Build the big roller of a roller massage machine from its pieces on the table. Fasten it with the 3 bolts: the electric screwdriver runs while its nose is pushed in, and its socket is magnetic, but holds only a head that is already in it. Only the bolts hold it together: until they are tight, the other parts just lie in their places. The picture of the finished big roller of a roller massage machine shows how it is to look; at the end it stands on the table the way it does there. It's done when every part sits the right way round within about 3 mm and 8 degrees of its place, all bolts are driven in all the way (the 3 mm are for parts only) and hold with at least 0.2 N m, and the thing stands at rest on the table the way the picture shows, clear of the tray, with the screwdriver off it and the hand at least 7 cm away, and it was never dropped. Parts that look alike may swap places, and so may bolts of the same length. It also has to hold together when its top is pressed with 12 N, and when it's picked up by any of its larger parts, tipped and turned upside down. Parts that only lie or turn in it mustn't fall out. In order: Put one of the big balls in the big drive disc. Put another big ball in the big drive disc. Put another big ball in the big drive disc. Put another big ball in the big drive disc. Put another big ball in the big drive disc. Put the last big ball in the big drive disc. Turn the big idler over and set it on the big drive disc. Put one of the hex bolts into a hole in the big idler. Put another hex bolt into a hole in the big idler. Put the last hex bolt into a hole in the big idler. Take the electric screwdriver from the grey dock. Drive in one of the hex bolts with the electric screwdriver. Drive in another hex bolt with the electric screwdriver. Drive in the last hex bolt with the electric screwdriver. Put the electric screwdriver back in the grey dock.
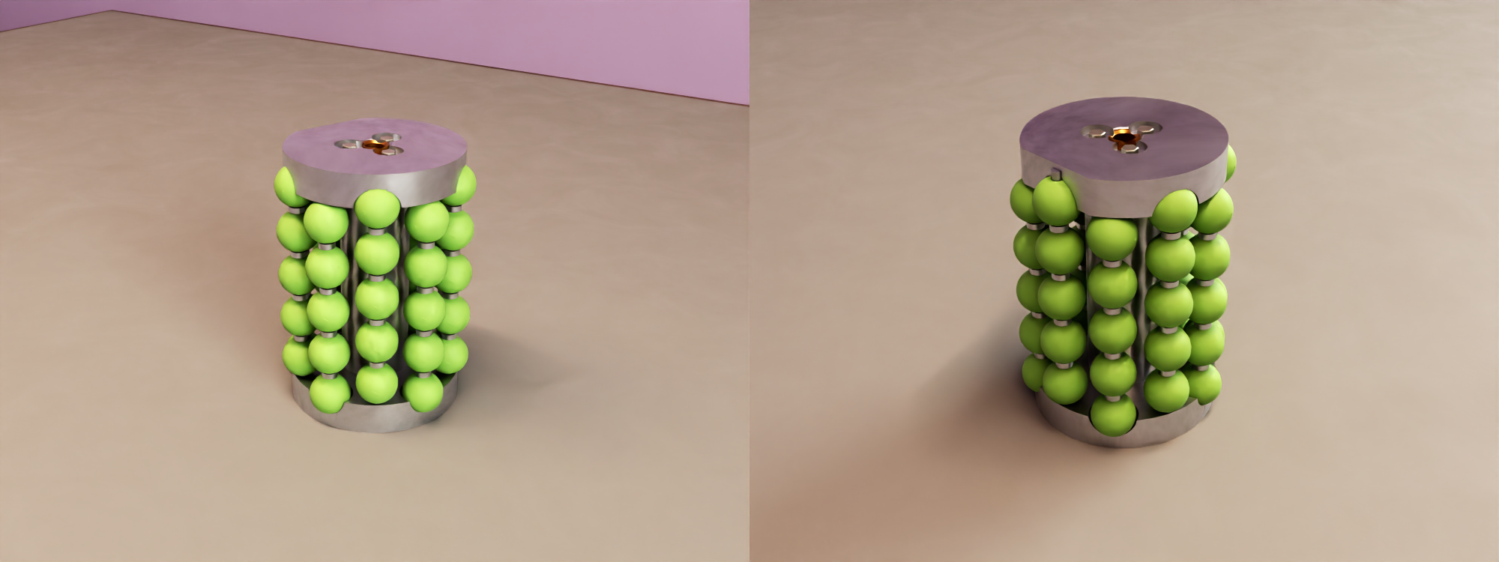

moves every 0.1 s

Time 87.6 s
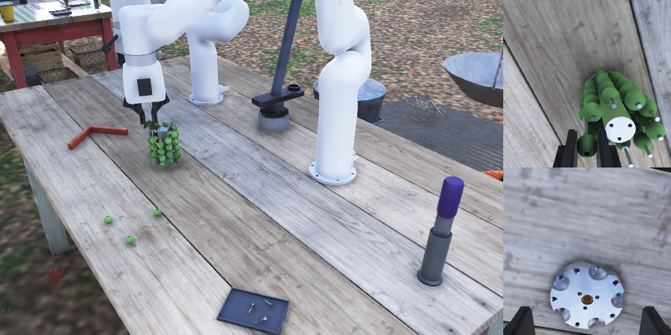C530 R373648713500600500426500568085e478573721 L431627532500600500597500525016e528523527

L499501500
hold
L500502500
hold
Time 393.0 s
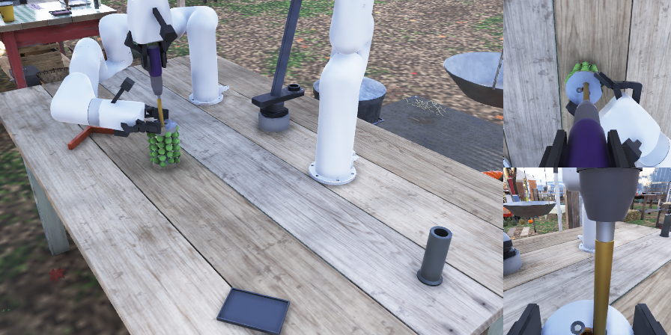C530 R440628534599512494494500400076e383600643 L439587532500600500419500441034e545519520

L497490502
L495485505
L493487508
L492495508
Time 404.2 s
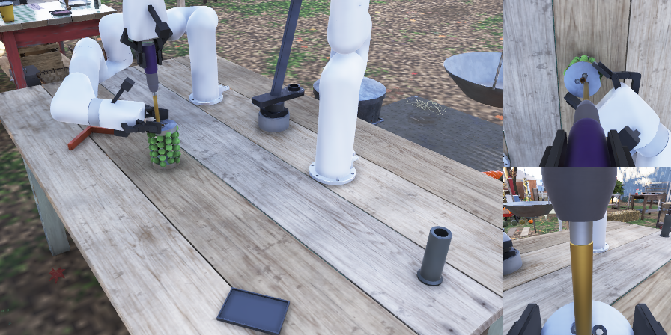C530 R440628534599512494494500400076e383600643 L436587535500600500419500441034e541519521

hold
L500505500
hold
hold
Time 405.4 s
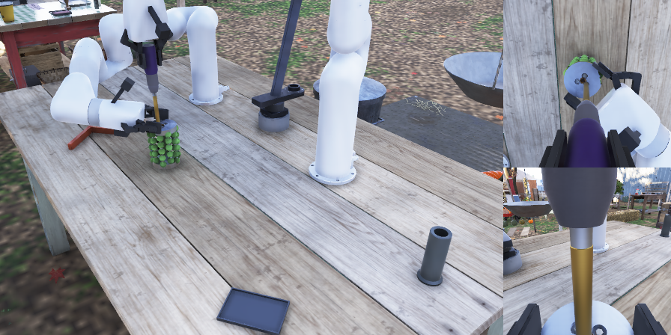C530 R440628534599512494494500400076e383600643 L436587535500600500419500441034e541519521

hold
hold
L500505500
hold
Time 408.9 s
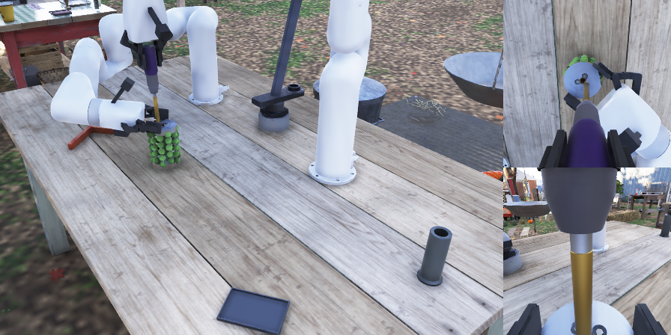C530 R440628534599512494494500400076e383600643 L436588535500600500419500441034e541520521

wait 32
L500503500
L501496499
L501487499
L503475497
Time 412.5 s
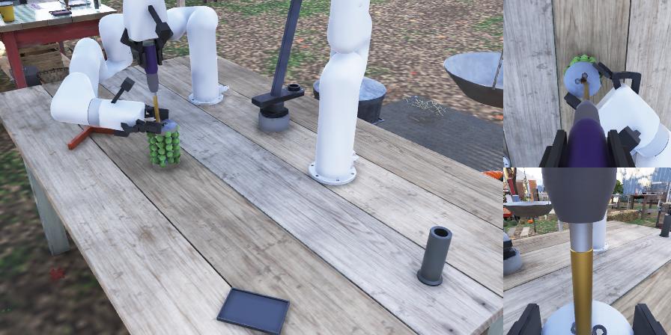C530 R440628534599512494494500400076e383600643 L436586535500600500419500441034e542519521

L507462494
L519469484
R500500500500500500514 L534487474e533498484
L542496467
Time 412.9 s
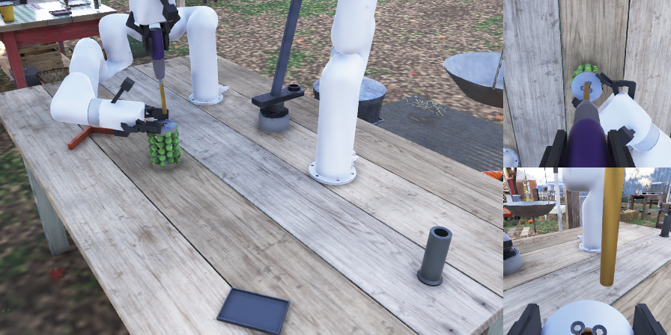C530 R440628534599512494494500400076e383600643 L444576529500600500419500441034e550519518

L543497467
L542499468
L541499468
L541497468e539510486
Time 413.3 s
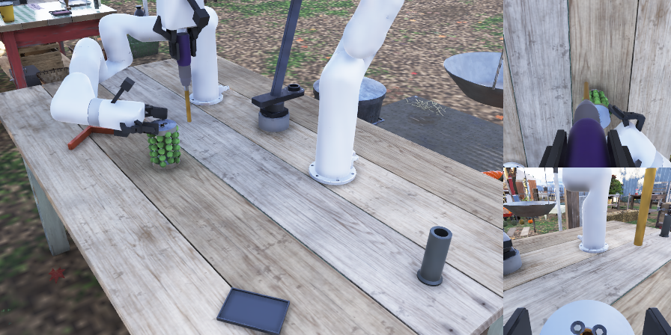C530 R440628534599512494494500400089e383600643 L462575515499600501419500441034e568521511

R500499500 L543496467
R496495500 L543496467
R489490500 L544498466e538517493
R477485501 L543499466
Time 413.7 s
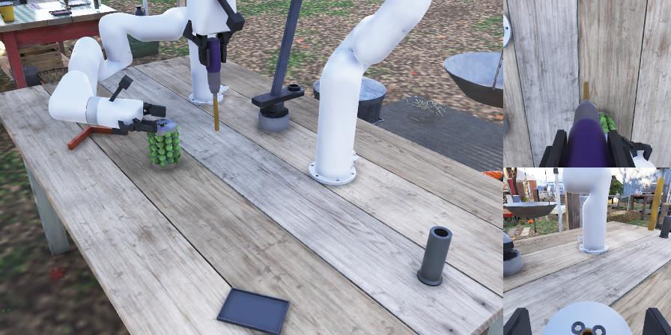C530 R438626534599512494493500400089e383599643 L480575501499600500419500441034e586527506

R467483502 L542499468
R461482502 L542499468e531521499
R459482503 L542499467
R460482503 L542499466e527521502
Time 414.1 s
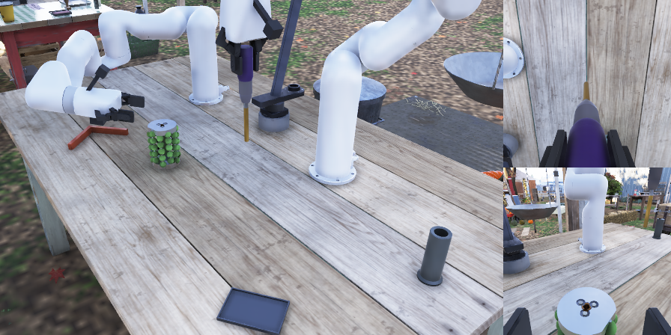C530 R422619535599512493493500400089e383596643 L498575487499600501419500441034e600536506

R463484503 L542499467
R471488503 L544498466e522521505
R480491502 L543498467
R491495501 L543498468e517519506
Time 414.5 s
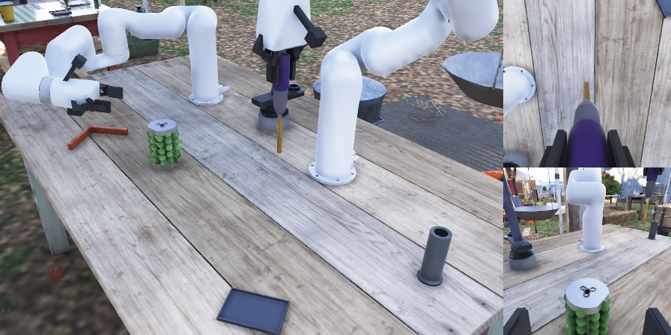C530 R410613537599512493493500400089e383594640 L517575473500600501419500441034e610546509

L544499468
L544499468e514517507
L543499470
L543498469e509513504
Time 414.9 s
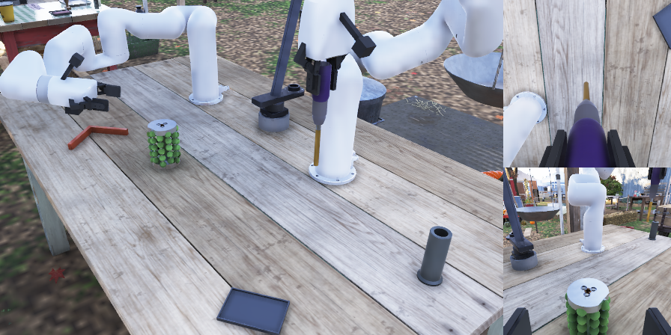C530 R409613537599512494494500400089e383594639 L535576460500600501419500441034e616553512

L544497467
L544498466e505509500
L544497465
L542498465e502505497
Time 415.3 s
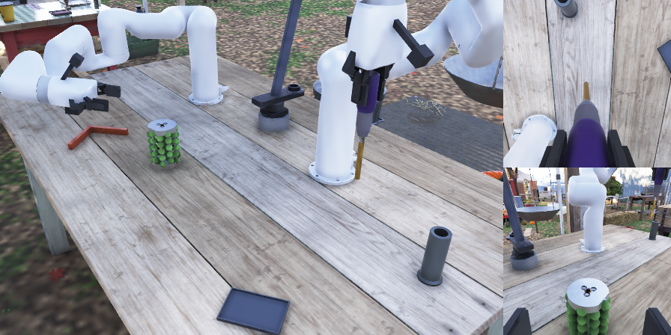C530 R409613537599512494494500400089e383594639 L554575446499600501419500441034e619558512

L542497466
L542499466e501503494
L542498467
L542500467e500502491
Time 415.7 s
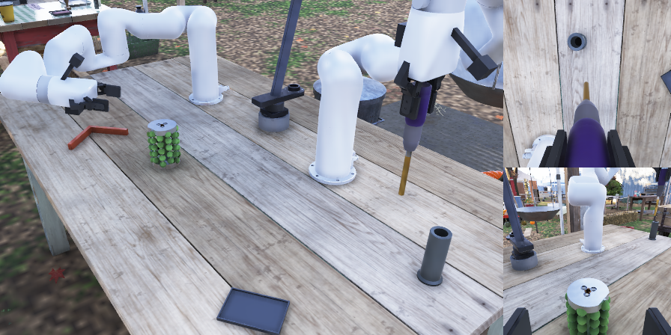C530 R409613537599512494494500400089e383594639 L572575432499600501419500441034e619559510

L541501468
L532517474
L520531482e508517499
L509542491
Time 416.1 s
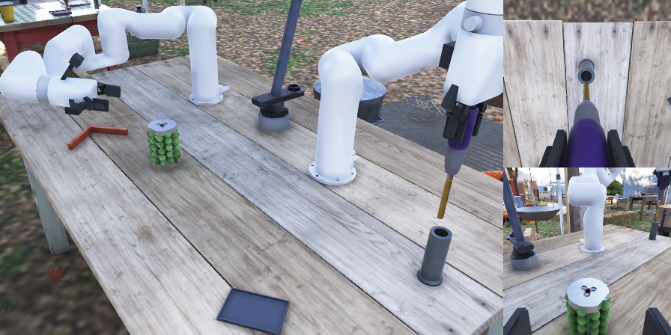C530 R409613537599512494494500400089e383594639 L586583421500600501419500441034e621563508

L503544497e511525507
L499544500
L500544500
L500537499e506520507
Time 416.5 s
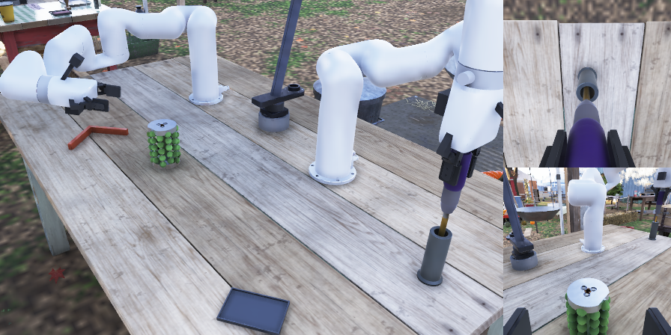C530 R409613537599512494494500400089e383594639 L587602420500600501419500441034e625573511

L500533500
L500523500
L500515500
L500507500
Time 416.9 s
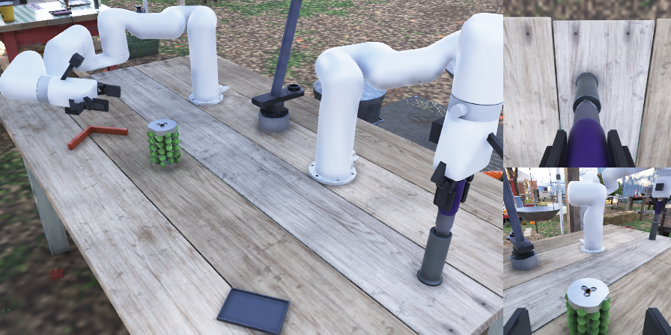C530 R409613537599512494494500400089e383594639 L587613420500600500419500441034e626578513

hold
L500499500
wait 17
L500500500500500500527
hold
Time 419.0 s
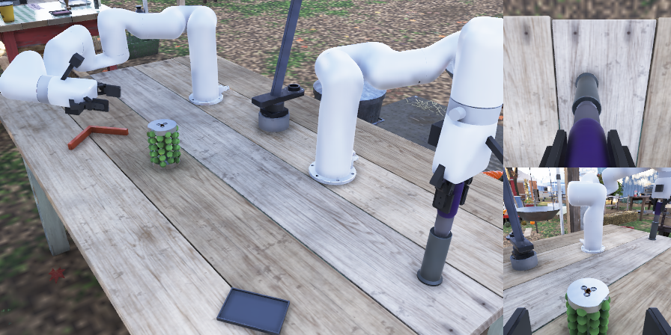C530 R409613537599512494494500400089e383594639 L587614420500600500419500441034e626579514

hold
hold
hold
hold
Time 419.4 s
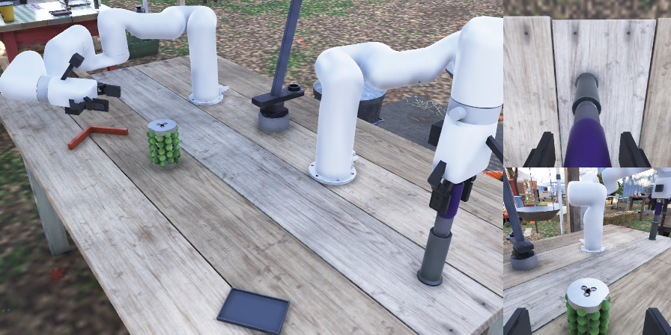C530 R409613537599512494494500400089e383594639 L587614420500600500419500441060e626579514

hold
L500494500
L500484500e499495496
L500471499
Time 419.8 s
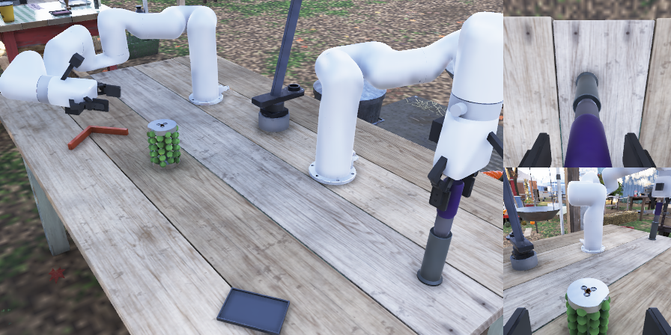C530 R409613537599512494494500400089e383594639 L587610420500600500419500441062e626577513

L501464500
L501462500e494482493
L499472500
L499485501
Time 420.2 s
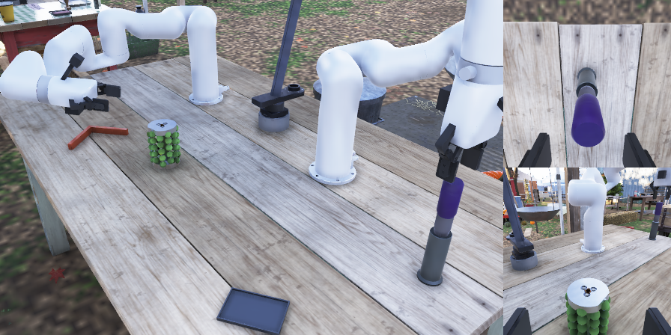C530 R409613537599512494494500400089e383594639 L587597420500600500419500441062e624571510

L500493500
hold
hold
hold
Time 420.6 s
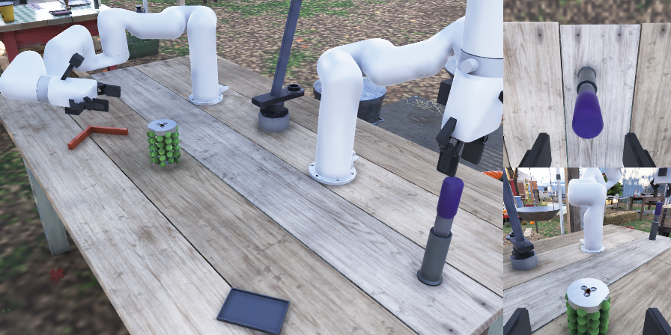C530 R409613537599512494494500400089e383594639 L587595420500600500419500441062e624570510

hold
hold
hold
hold
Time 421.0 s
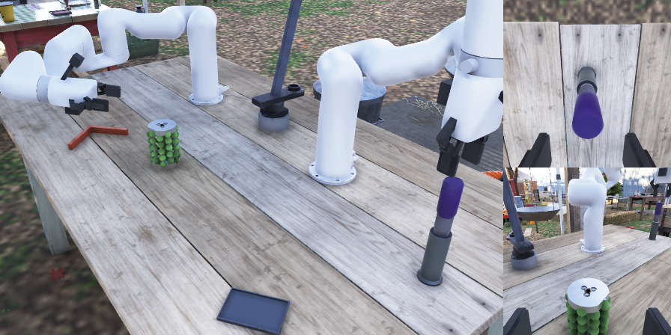C530 R409613537599512494494500400089e383594639 L587595420500600500419500441062e624570510

hold
hold
hold
hold
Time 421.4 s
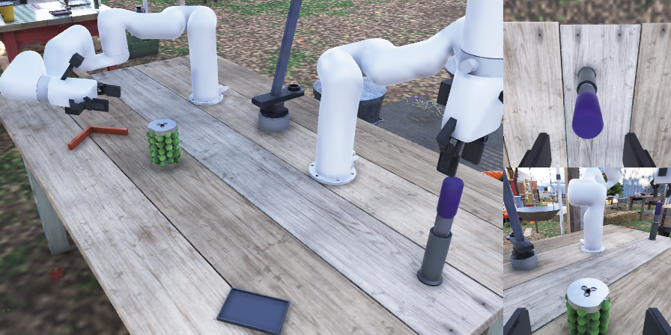C530 R409613537599512494494500400089e383594639 L587595420500600500419500441062e624570510

done
